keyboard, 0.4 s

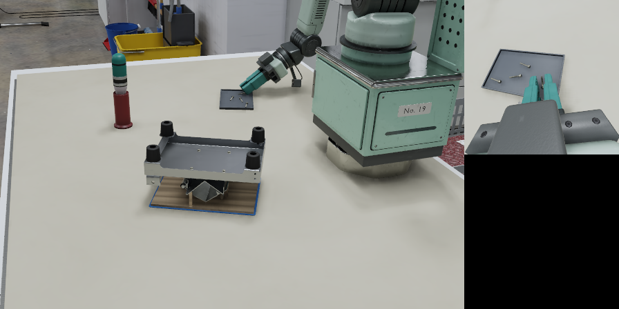R 53 569 1575, -78 57 -27, -33 0 95, 12. Camera 591, 1 45 89, 100 -2 0

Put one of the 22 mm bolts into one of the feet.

> r2 s1 x12
